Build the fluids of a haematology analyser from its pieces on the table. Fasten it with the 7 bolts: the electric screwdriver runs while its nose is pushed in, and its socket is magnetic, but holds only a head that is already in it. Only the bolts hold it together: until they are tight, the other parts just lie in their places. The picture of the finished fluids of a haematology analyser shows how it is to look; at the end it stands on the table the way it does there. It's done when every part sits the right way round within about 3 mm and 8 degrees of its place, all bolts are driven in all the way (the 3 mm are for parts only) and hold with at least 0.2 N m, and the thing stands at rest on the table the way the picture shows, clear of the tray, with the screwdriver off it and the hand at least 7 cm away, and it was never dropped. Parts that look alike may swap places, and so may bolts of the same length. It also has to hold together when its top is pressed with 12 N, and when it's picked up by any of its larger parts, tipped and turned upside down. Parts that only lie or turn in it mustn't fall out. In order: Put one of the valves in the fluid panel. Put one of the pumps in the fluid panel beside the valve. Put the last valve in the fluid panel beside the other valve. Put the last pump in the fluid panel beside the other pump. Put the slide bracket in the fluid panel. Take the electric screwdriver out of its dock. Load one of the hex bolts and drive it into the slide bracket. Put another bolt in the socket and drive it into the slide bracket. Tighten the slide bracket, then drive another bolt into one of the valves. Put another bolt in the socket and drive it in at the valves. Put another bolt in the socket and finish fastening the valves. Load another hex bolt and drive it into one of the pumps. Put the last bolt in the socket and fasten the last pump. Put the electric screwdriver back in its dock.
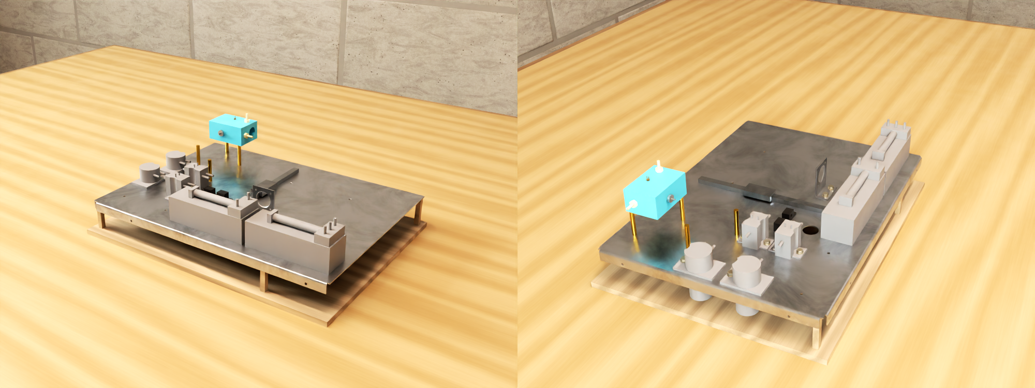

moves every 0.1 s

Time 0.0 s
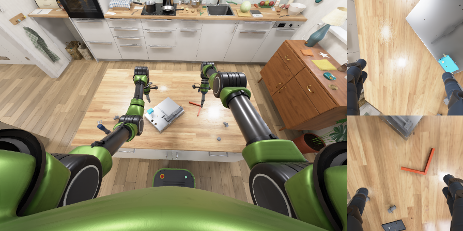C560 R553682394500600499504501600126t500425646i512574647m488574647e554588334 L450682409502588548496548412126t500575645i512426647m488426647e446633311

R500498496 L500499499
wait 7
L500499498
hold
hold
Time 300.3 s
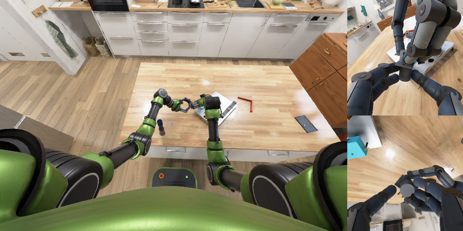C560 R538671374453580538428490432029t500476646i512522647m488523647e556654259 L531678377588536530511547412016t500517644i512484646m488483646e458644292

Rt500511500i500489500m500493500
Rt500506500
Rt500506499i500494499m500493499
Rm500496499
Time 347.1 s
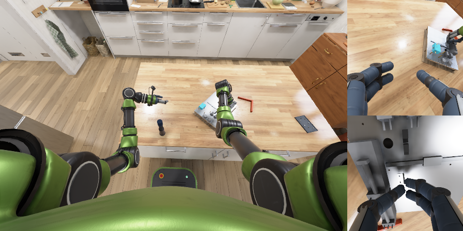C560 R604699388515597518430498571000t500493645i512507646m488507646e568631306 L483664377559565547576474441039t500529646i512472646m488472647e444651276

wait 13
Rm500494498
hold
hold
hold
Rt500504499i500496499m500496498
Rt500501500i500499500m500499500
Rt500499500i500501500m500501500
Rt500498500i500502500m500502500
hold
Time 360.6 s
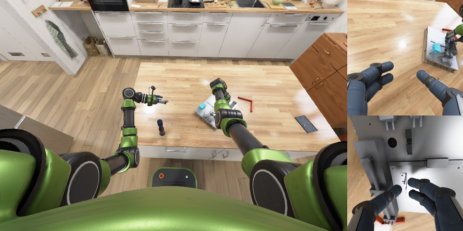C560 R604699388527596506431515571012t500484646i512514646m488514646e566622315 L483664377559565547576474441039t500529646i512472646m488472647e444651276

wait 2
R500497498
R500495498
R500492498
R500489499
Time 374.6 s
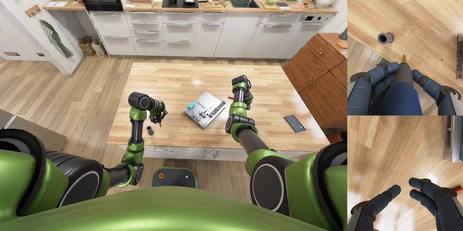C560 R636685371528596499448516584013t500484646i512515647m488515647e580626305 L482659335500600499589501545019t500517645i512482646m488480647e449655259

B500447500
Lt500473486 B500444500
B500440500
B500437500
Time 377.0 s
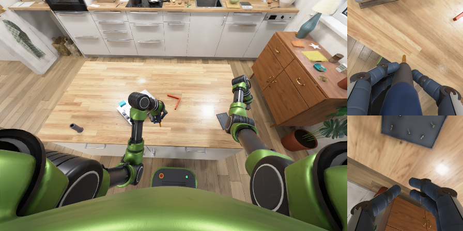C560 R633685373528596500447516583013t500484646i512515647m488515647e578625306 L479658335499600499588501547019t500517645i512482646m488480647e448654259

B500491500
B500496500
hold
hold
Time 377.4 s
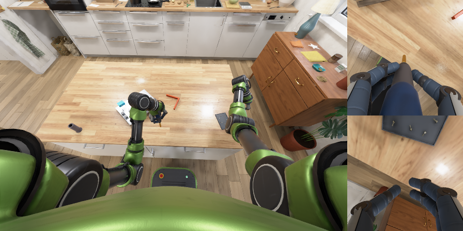C560 R632687375528596500447516584013t500484646i512515647m488515647e579628309 L478661337499600499589501546019t500517645i512482646m488480647e448657261

hold
hold
hold
hold
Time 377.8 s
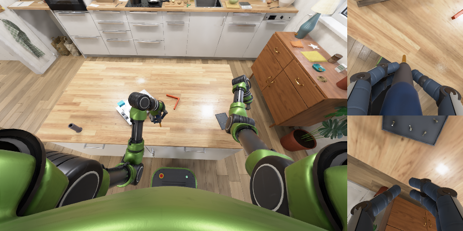C560 R633687375528596500447516584013t500484646i512515647m488515647e579628309 L479661337499600499589501546019t500517645i512482646m488480647e448657262

hold
hold
hold
hold
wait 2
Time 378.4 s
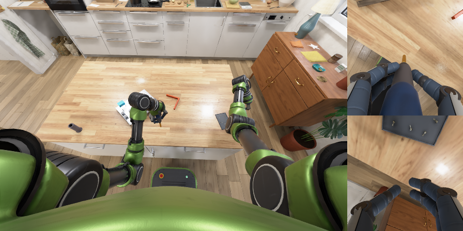C560 R633687375528596499447516584013t500484646i512515647m488515647e579628309 L479661337499600499589501546019t500517645i512482646m488480647e449657262

hold
hold
hold
hold
hold
Li500523490
hold
hold
hold
hold
hold
hold
hold
hold
hold
hold
hold
Lt500473487
hold
hold
hold
hold
hold
Li500522490
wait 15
Rt500497501i500503501m500503501
Rt500483505i500517505m500517505
Rt500466505i500537505m500537505
Rt500453501i500551500m500551500
Rt500457496i500541496m500541496
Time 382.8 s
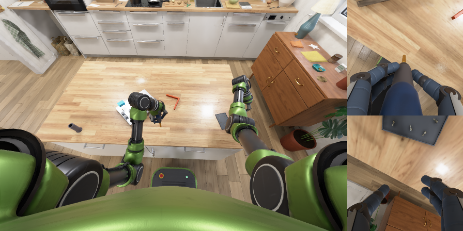C560 R633687375528596500447516584073t500455651i512546652m488545652e579628309 L479661337499600499589501546019t500517645i512482646m488480647e449657262

Rt500470494i500528494m500529494
Rt500485496
Ri500507498 Lt500474487
hold
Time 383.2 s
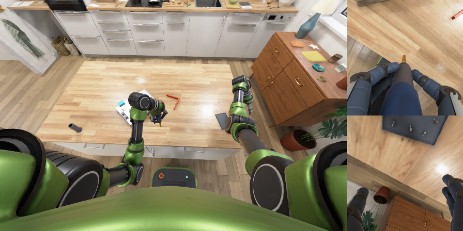C560 R633687375528596500447516584126t500425646i512574646m488574647e579628309 L479661337499600499589501546019t500517645i512482646m488480647e449657262

hold
Lt500473487i500523489
Lm500526489
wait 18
R497500499t500507500i500493500m500493500
R493504499502499501500t500512500i500487500m500488500
R487508499504498503500i500488500m500488500
R483511499505498504500t500510500i500489500m500489500
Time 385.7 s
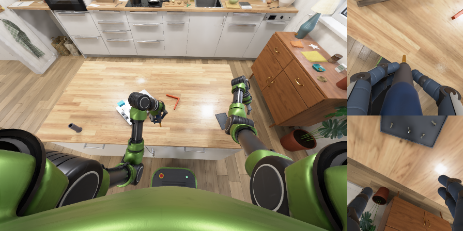C560 R631689375527596501446514583111t500435646i512563647m488563647e578630307 L479661337499600499589501546019t500517645i512482646m488480647e449657262

R479513499506497504500t500511500i500488500m500489500
R475516499507497505500t500511500i500488500m500488500
R470519499508496506500t500510500i500489500m500489500
R467521499509496507500t500510500i500488497m500489498
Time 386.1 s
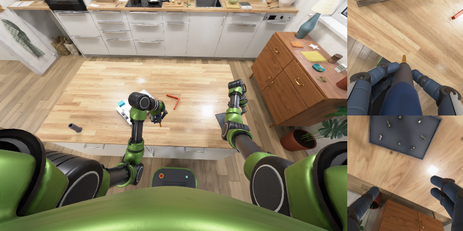C560 R623694376521597510443504582086t500447646i512550647m488551647e575635302 L479661337499600499589501546019t500517645i512482646m488480647e449657262

R465523499510495507500t500511496i500488492m500488493
R466523498510495507500t500511493i500487488m500488489
R470522498509496506500t500512487i500488487m500487486
R475521498507497506500t500512487i500489491m500489490
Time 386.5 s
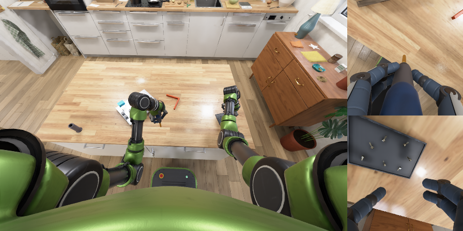C560 R611700373512597522439490578057t500460640i512534636m488535637e570639292 L479658335499600499588501547019t500517645i512482646m488480647e449654259

R480520499506497505500t500511490i500490495m500490494
R485519499505498504500t500510495i500491498m500491498
R491517499504498502500t500509498i500487499m500487499
R495515498t500512499i500488499m500488499
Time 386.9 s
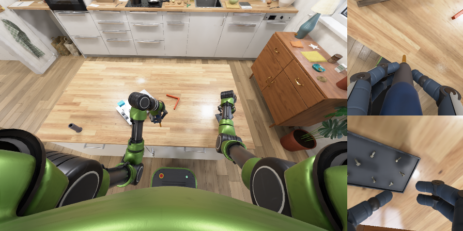C560 R605707374507596528437483576032t500473630i512523631m488523631e568642288 L479658335499600499588501547019t500517645i512482646m488480647e449654259

R498514498t500513500i500489500m500489500
R499512499t500511500i500495500m500495500
R500512500t500505500i500497500m500496500
R500512499500500501500t500501499
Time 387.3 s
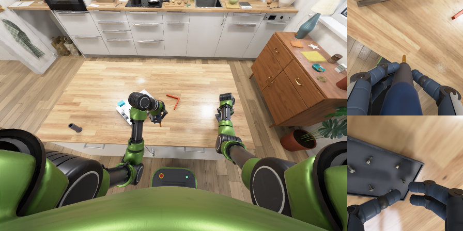C560 R605712374507596529437482575010t500486630i512513631m488514631e568642288 L479658335499600499588501547019t500517645i512482646m488480647e449654259

R500510499t500501500 Lt500474487
R500506498
hold
hold
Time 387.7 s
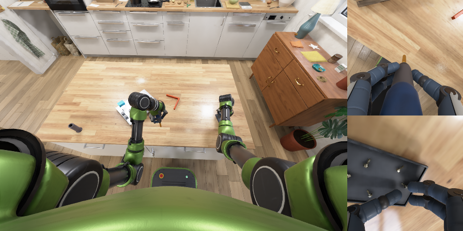C560 R605717376506596529437481575008t500487630i512512630m488512630e569644291 L479661338499600499589501546019t500517645i512482646m488480647e449657262

Lt500473487
hold
hold
hold
hold
hold
hold
Lt500474487
hold
hold
hold
hold
hold
Lm500526488
hold
hold
Lt500473487
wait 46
R499500500500499500500
R499502500500498500500
R498504500
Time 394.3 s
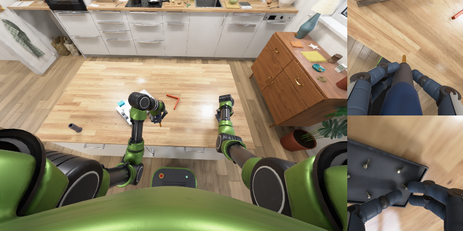C560 R605716374506596529436482574008t500487630i512512630m488512630e569642289 L479658335499600499588501547019t500517645i512482646m488480646e449654259

R499504500
R499504500500499500500
R500503499
R500503499
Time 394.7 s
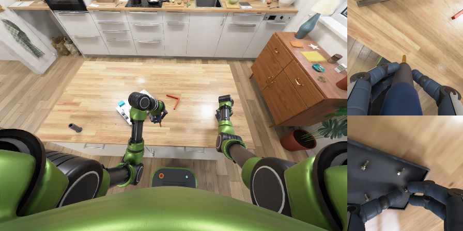C560 R605717374505596529435482574007t500488629i512512630m488512630e569641289 L479658335499600499588501547019t500517645i512482646m488480646e449654259

hold
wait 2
Rt500503501i500495500m500495500
R499501499501500500500
Rt500503501i500495500
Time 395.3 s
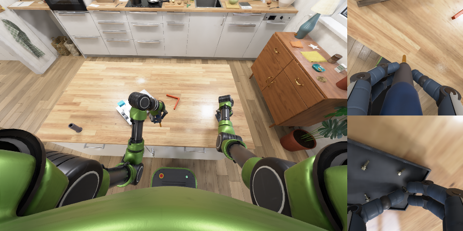C560 R605717374505596529435482574001t500491628i512510630m488509631e569641289 L479659335499600499588501547019t500517645i512482646m488480646e449654259

Rt500503501i500495500m500495500
Rt500500501i500499500m500499500
Rt500502499i500498499m500498499
Rt500504498i500497499m500497498
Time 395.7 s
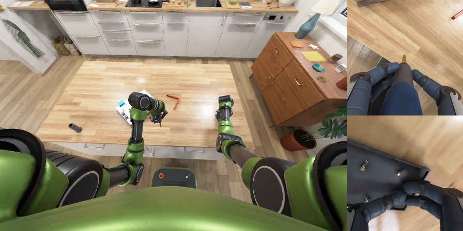C560 R605717374505596529435481574000t500493629i512506630m488506630e569641289 L479658335499600499588501547019t500517645i512482646m488480646e449654259

Rm500496498
Rt500504498i500497499
hold
Ri500497499
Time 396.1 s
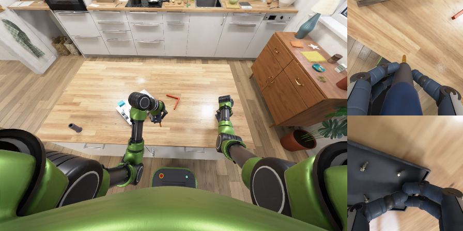C560 R604717374505596529435481574000t500495628i512505629m488504629e569641289 L479658335499600499588501547019t500517645i512482646m488480646e449654259

hold
hold
hold
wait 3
R500498499
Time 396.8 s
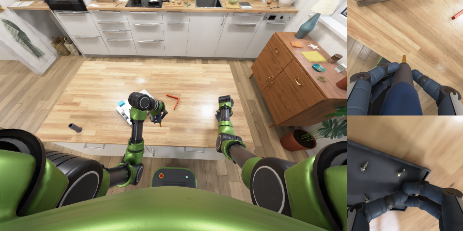C560 R604717374505596529435481574000t500495628i512505629m488504629e569642289 L479658335499600499588501547019t500517645i512482646m488480646e449654259

R500496500
R500492500
R500488500m500497499
R500485499
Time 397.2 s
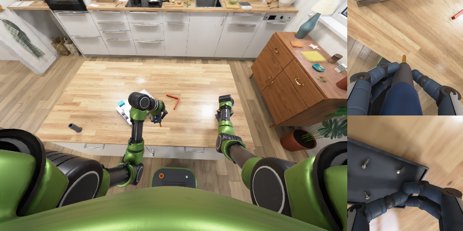C560 R605718376505596529435481574000t500495628i512505629m488504629e568644291 L479661338499600499589501546019t500517645i512482646m488480646e449657262

R501482500
R502479501
R503476502
R503475503
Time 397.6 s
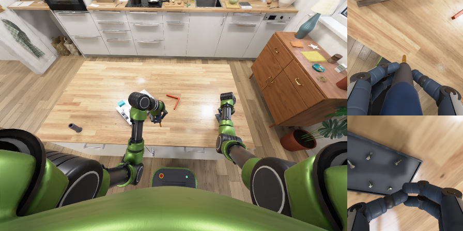C560 R605710374505595529435481574000t500495628i512505629m488503630e569642288 L479658335499600499588501547019t500517645i512482646m488480646e449654259

R504475502
R503478502
R503482501
R501488501
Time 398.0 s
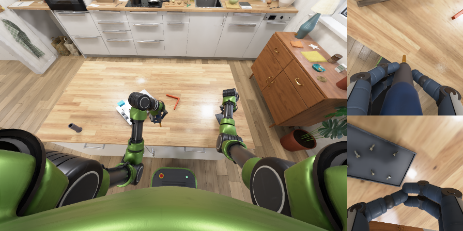C560 R606701375505595529435481574000t500495628i512505629m488503630e569642288 L479658335499600499588501547019t500517645i512482646m488480646e449654259

hold
hold
Lt500474488
R500499499
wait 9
R497499498500499501500 L501499499500500499500
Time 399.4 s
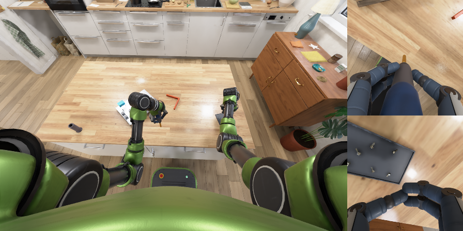C560 R607700376505596529435481574000t500495628i512505629m488503630e569641289 L479658335499600499588501547019t500518645i512482646m488480646e449654259

R489498494502495504500 L507499501500502497500
R480497490505490508500 L513500503499503494500
R470497486507485513500 L518500505498504491500
R463497484509481517500 L521501506498505489500
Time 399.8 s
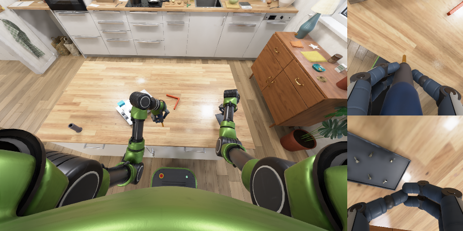C560 R601700373495594533430473566000t500495628i512505629m488503630e568645283 L483659336505600498590496544019t500518645i512482646m488480646e449654260

R455498481511477520500 L526502508498506486500
R450497479513475523500 L531503510498507484500
R446497477513473525500 L536503511497508482500
R445497478514472525500 L539503512497508481500
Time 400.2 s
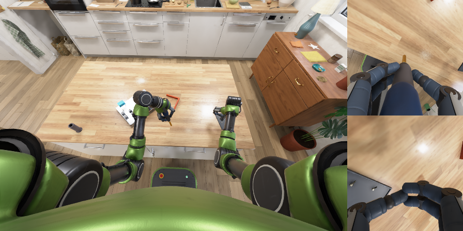C560 R584699367461584539425447540000t500495628i512505629m488503630e566650270 L493660339522597494591482537019t500518645i512482646m488480646e450654263

R444498478514472525500 L538503512497508481500
R444498479514472526500 L536504512497508482500
R445498479514472526500 L532503511497507483500
R447499480513473525500 L528503509498506485500
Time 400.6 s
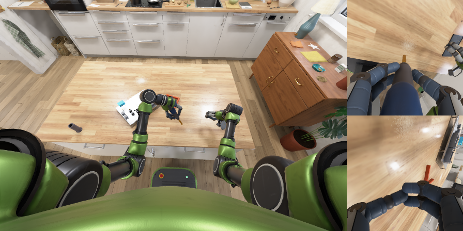C560 R564701362427561532437422505000t500495628i512504629m488503630e563655264 L507664346541590487588464529019t500518645i512482646m488480646e451655271

R452499482512475522500 L524502507498505488500
R457499484511478520500 L520501506499504490500
R464499486509482517500 L517501505499504491500
R470499489507486513500 L515500504499503492500
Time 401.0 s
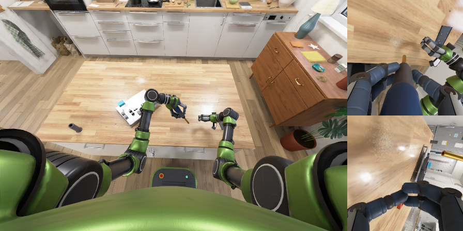C560 R548700357409537516460411480000t500495628i512504629m488503630e563656263 L515665349552584482584453525019t500518645i512482646m488480646e452654274

R477499492505489510500 L514500504499503492500
R481499493504491508500 L512500503499503493500
R484499494504493507500
R486499494503494506500
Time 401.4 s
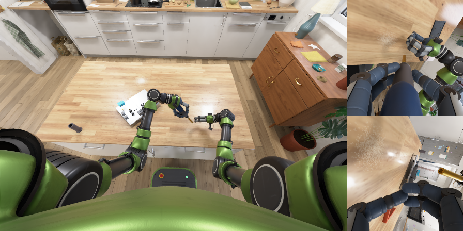C560 R540700354404527506473408471000t500495628i512504629m488503630e563655264 L519666350558579479581447523019t500518645i512482646m488480646e453653276

R491499496502496504500
hold
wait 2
R500499499
hold
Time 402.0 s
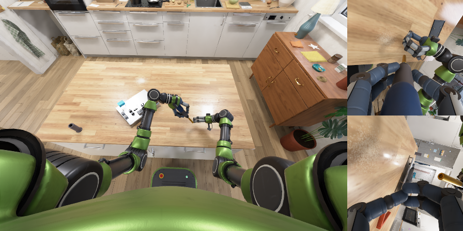C560 R538699353403523503477408468000t500495628i512504629m488503630e563655264 L519666350558579479581446523019t500518645i512482646m488480646e453653276

hold
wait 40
L500499502500501500500
L501501509501503501500
L501502516501506502500
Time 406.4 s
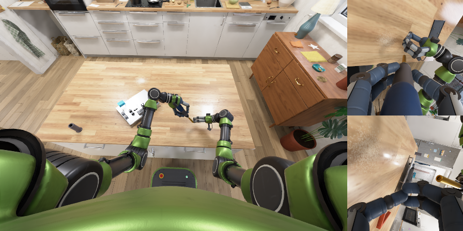C560 R538697351403523503477408468000t500495628i512504629m488503630e563653262 L520663349558579479581446522019t500518645i512482646m488480646e453650275

L501504522501508503500
L501504524500509503500
L501503523500508502500
L501502519500507502500
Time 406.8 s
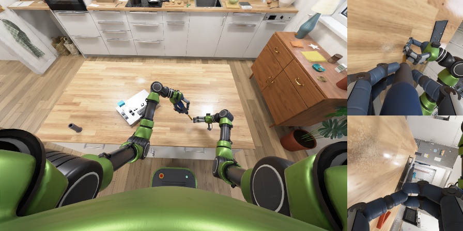C560 R538699353403523503477408468000t500495628i512504629m488503630e563655264 L520668359553580473585449514019t500518645i512482646m488480646e455648288

L501501515501506502500
L501500511
hold
L500499502500501500500
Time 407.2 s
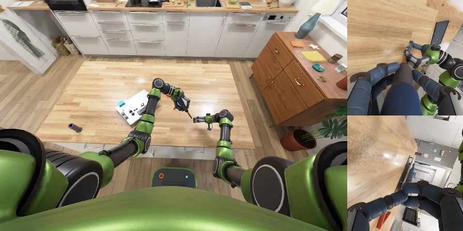C560 R538699353403523503477408468000t500495628i512504629m488503630e563655264 L521669363550581471586450509019t500518645i512482646m488480646e457645295

hold
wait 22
L499499498
L501503497
L503507496
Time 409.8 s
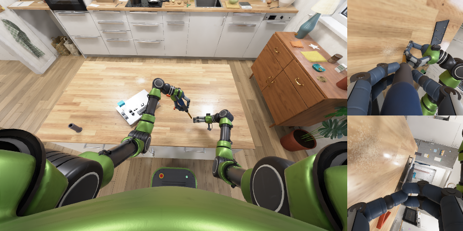C560 R538699353403523503477408468000t500495628i512504629m488503630e563655264 L521669364550581470586450508019t500518645i512482646m488480646e457645295

L505509496
L505509496
L505507496
L504506496
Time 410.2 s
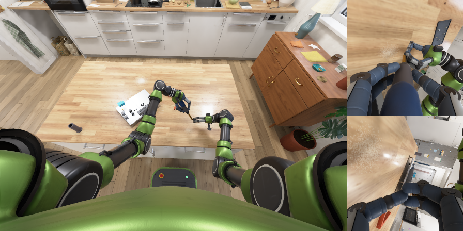C560 R538699353403523503477408468000t500495628i512504629m488503630e563655264 L523673362550581470586450508019t500518645i512482646m488480646e458645294

L503504497
L501502497
L500501498
L500500498i500522490
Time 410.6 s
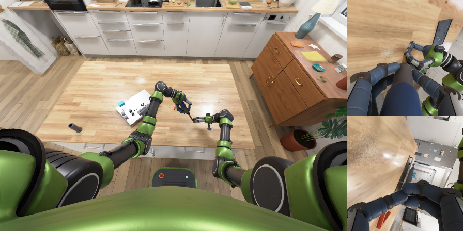C560 R538699353403523503477408468000t500495628i512504629m488503630e563655264 L524674362550581470586450508019t500518645i512482646m488480646e458646293

hold
hold
L500499499
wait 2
L500499499
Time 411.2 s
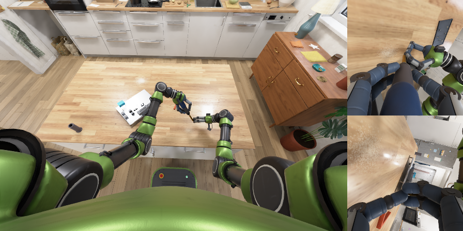C560 R538699353403523503477408468000t500495628i512504629m488503630e563655264 L524675362550581470586450508019t500518645i512482646m488480646e458646293

L500499498
hold
hold
L500498499
